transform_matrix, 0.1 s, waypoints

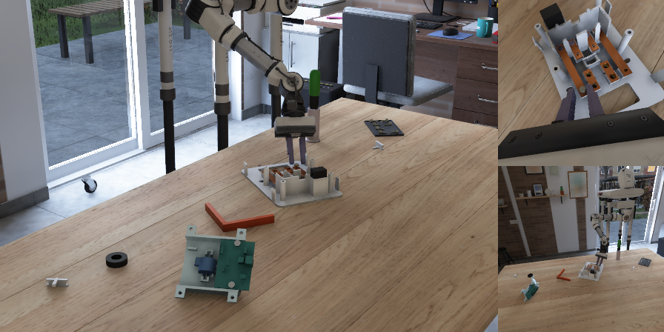R 617 -425 42, 43 -44 -79, -70 -71 2, 21. Base. Camera 1671 -1985 779, -57 73 -37, 79 62 0
matrix: 0.573 -0.700 0.426 0.617 -0.541 -0.714 -0.445 -0.425 0.615 0.024 -0.788 0.042; gripper: 0.021
base: 0.000 0.000 0.000

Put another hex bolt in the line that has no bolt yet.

matrix: 0.573 -0.701 0.425 0.617 -0.543 -0.713 -0.444 -0.425 0.614 0.024 -0.789 0.051
